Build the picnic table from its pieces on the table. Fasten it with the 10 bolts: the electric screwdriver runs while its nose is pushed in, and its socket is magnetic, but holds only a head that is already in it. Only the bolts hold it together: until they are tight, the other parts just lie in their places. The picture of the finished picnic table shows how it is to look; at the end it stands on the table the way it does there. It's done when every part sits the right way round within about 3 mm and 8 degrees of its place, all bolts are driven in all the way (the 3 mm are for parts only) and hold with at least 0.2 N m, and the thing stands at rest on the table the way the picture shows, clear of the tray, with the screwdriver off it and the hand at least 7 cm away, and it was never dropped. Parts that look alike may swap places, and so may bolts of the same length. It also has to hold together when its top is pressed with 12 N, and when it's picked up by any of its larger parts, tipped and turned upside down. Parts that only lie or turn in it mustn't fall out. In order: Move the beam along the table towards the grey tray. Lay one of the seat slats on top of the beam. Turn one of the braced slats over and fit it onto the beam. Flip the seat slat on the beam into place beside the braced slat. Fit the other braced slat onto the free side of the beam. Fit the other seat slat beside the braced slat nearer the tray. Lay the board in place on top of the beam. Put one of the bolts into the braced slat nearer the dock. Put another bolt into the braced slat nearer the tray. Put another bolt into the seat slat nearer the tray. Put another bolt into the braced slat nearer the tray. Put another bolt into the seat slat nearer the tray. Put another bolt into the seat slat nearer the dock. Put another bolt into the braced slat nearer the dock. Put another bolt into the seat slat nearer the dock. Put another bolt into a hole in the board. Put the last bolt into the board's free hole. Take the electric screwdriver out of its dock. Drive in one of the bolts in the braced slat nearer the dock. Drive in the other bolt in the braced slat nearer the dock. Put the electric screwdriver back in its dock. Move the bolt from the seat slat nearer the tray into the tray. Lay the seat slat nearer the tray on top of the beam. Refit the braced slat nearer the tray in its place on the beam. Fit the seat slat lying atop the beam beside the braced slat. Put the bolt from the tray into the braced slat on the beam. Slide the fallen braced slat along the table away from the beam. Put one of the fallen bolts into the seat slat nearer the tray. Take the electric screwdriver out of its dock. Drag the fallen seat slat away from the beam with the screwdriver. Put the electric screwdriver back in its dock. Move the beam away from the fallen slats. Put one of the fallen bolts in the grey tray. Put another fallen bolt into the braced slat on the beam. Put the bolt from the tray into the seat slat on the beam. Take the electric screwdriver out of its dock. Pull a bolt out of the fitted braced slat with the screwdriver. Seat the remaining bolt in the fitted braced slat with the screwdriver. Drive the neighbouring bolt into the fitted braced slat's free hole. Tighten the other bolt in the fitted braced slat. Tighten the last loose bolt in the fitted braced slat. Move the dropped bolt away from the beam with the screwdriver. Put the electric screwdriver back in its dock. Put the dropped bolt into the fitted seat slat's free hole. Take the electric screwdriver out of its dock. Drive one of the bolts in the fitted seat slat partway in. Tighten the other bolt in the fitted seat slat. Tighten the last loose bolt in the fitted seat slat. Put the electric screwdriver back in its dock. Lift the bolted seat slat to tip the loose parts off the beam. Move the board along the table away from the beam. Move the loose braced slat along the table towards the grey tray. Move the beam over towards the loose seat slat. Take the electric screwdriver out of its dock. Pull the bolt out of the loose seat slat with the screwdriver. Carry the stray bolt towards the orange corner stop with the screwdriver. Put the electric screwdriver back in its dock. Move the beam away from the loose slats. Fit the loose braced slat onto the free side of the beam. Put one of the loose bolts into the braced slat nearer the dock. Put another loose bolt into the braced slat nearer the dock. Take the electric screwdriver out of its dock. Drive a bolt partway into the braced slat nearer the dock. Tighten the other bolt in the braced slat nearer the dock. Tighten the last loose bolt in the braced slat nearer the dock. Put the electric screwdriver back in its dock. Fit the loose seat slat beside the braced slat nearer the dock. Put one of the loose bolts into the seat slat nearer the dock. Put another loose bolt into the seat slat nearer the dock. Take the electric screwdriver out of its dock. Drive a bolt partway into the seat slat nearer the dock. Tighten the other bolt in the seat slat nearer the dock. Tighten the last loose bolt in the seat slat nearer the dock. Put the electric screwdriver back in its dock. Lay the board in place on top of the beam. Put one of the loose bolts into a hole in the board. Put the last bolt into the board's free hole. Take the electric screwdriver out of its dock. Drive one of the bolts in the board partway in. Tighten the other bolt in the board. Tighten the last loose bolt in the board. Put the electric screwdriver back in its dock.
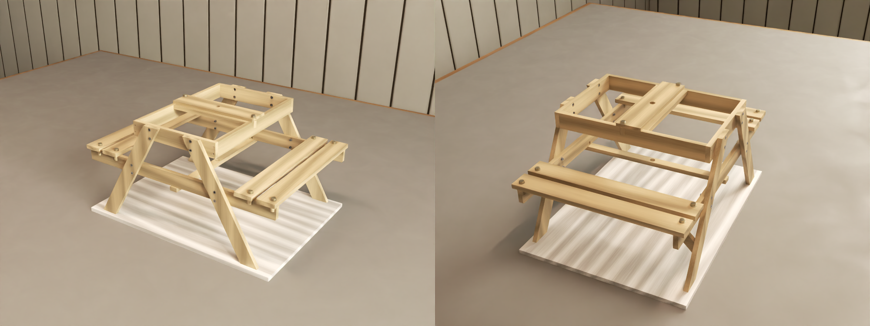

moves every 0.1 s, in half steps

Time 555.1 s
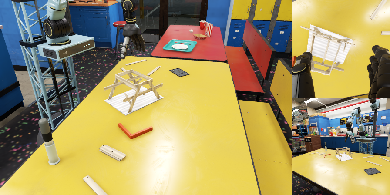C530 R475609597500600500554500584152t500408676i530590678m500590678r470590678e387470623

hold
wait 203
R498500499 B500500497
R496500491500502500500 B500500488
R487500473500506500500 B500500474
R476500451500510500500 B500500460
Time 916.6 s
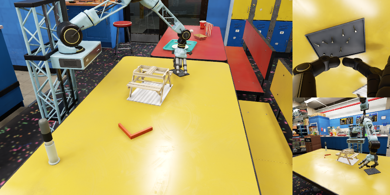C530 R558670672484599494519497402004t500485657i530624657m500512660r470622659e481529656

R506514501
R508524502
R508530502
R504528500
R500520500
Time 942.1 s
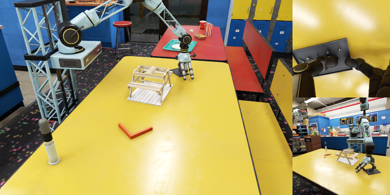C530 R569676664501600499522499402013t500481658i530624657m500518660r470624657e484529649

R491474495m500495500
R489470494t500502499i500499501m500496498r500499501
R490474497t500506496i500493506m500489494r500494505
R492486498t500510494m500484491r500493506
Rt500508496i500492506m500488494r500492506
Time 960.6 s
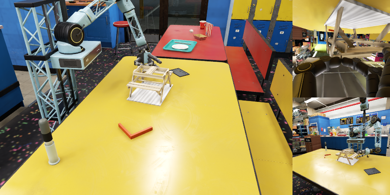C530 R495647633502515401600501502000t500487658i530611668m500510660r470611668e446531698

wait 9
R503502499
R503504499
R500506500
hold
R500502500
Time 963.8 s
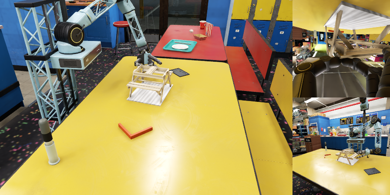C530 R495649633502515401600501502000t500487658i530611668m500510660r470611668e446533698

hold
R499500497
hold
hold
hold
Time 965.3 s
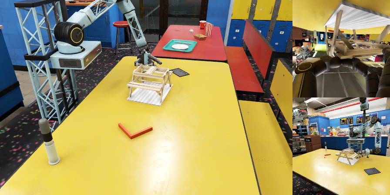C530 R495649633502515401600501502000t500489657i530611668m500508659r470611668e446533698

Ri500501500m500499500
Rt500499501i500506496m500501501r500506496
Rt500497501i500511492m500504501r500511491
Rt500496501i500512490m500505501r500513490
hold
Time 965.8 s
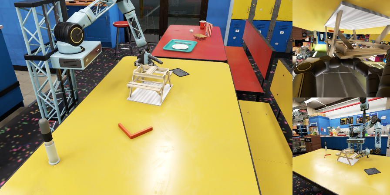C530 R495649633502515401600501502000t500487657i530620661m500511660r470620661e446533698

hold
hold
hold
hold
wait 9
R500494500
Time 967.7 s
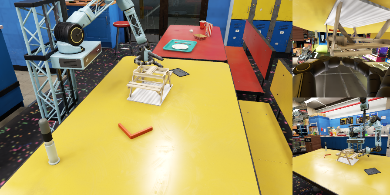C530 R495644635501517401600499501004t500485658i530624657m500513660r470624657e445528697

R504456484518524480500
R505454469524532472500
R507452458530538466500
R508450452531542462500
R508450447531544462500
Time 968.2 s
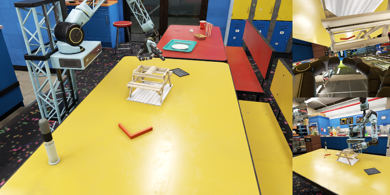C530 R496631625478545413590474464004t500485658i530625657m500513660r470624657e446507680

R508450447533544463500
R506452446534544462500
R503452447534544462500
R503452447533544463500
R505452448534544462500
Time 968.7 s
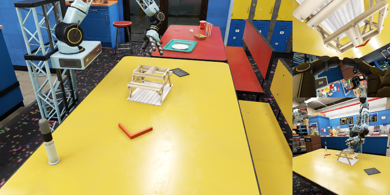C530 R497619612470577444555466424004t500485658i530625657m500513660r470624658e440484654

R503454447532544461500
R501454448532542461500
R501454446534542462500
R501456446533542463500
R500460450530540466500
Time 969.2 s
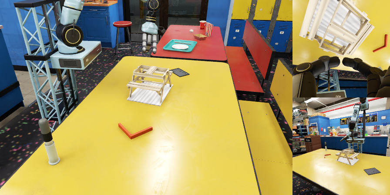C530 R498608598486597480508481402004t500485658i530625657m500513660r470624658e422466626

R499466459526534469500
R499474472519524478500
R499484481512516486500
R500494491
R499498497502502496500
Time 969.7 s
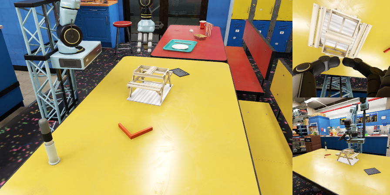C530 R498603593499600494490494401004t500485658i530625657m500513660r470624658e411461614

hold
R500500500
hold
hold
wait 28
Rm500501500
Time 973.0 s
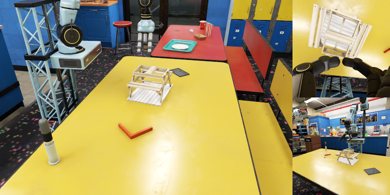C530 R498603593500600494490494401004t500485658i530625657m500513660r470624658e410461614

R503504506500498500500t500496500m500504500
R509510514500494500500t500493500m500507500
R519520528499488502500t500494500
R527530542501482503500
R537542554502474501500
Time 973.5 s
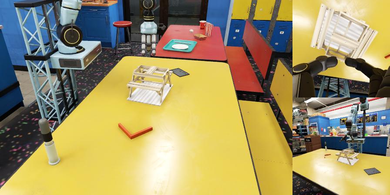C530 R503608600499600494501494400017t500479658i530625657m500519660r470624658e416463618

R541548558501470498500
R541550563501470498500
R541548567502470501500
R542550570502470501500
R546550567503468499500
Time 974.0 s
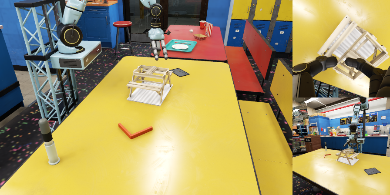C530 R514622618500600495530495405018t500479658i530625657m500520660r470624658e431470627

R546550566503468499500
R549550565503470499500
R548552567503470499500
R546552567501468498500
R546550567501468498500
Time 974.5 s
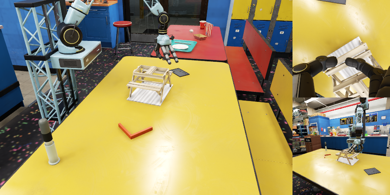C530 R527636636500600495557496418018t500479658i530625657m500520660r470624658e447481635

R546548567503470499500
R546548567503470499500
R546548566503470499500
R546548566503470499500
R546550563503468499500
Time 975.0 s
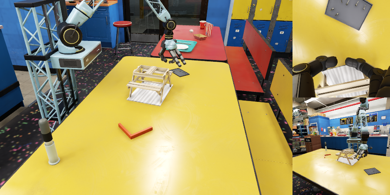C530 R540649655500600497578498437018t500479658i530625657m500520660r470624658e461494642

R543552564503468499500
R543552564503470499500
R544552562501470498500
R545550560501470498500
R540548553503474499500
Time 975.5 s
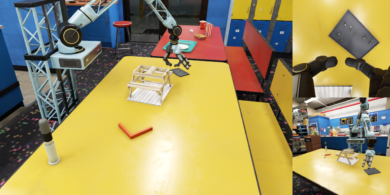C530 R551664672500600498593499462018t500479658i530625657m500520660r470624658e473510648

R531544544503480499500
R520534526502488496500
R510522515502494496500
R504510505501498498500
hold
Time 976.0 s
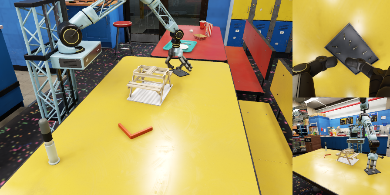C530 R555670677501600499595499470018t500479658i530625657m500520660r470624658e478519650

hold
hold
hold
R500500500
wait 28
R500504500
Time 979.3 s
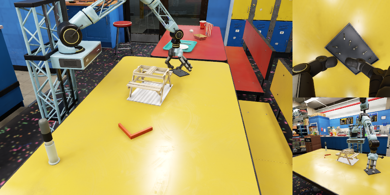C530 R555671677501600499595499470018t500479658i530625657m500520660r470624658e478519650

R500512500
R498520499
R498526499
R498524499
R500518500
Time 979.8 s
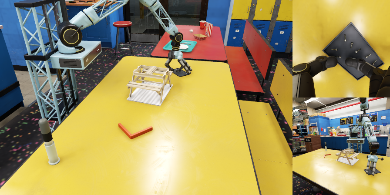C530 R555676677501600499595499470018t500479658i530625657m500520660r470624658e479523651

R503508499
R508504498
R512504495t500499501
R513502493
R514500494
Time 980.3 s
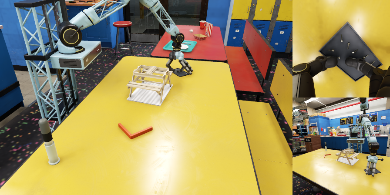C530 R557677676501600499595499470018t500479657i530625657m500520660r470624658e481524650

R514502494
R511500497t500499502
R504496497
R498492499t500503501m500496500
R497488496t500505500m500495500
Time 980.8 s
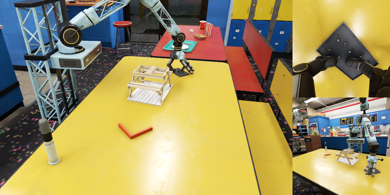C530 R559676676501600499595499470016t500479659i530625657m500518660r470624658e481525650

R499480493t500506499m500495500
R500472487m500496500
R499470486t500501499i500499501m500497499
R498476490502500501500t500505497i500496504m500490495r500497502
R498486495t500509495i500493506m500484491r500493505
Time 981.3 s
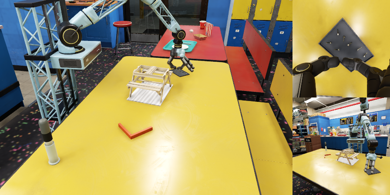C530 R559669673501600500595499470001t500485657i530623659m500509657r470621660e479520647

Rt500509495i500493506r500491508
Rt500499502i500503497m500506504r500503497
hold
Rt500498502r500508493
Rr500506495
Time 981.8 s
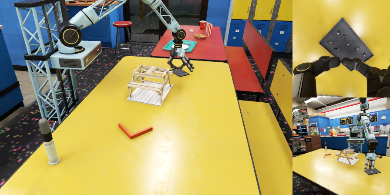C530 R559669673501600500595499470003t500486658i530624657m500512660r470621660e479519647

hold
hold
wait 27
R500498500500498500500
R500498500498492499500
R500498500498482499500
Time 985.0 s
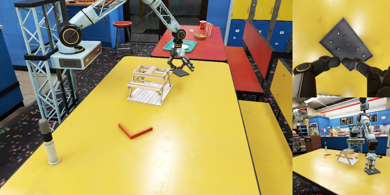C530 R559669673501600499597499474003t500486658i530624657m500512660r470624657e479519647

R500498504497466496500
R500498504496454495500
R499498506496444495500
R500496504496436495500
R502496505494434494500
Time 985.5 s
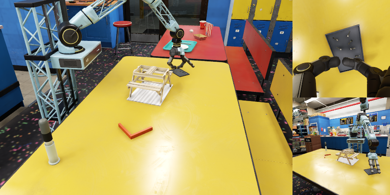C530 R559668674506600497597495524003t500486658i530624657m500512660r470624657e479518644

R501496507494434494500
R501496507493434496500
R500494504493434496500
R500496504494434494500
R500498504496436495500
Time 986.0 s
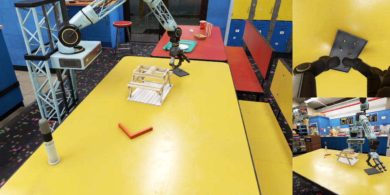C530 R559667676513599497563494577003t500486658i530624657m500512660r470624657e480516640

R500500504496438495500
R500500504496442495500
R499504506496452495500
R498510504497464496500
R496512503498480499500
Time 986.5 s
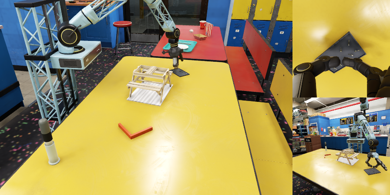C530 R559669677517599500523496597003t500486658i530624657m500512660r470624657e481515634

R498510499500492500500
hold
R500502500
hold
hold
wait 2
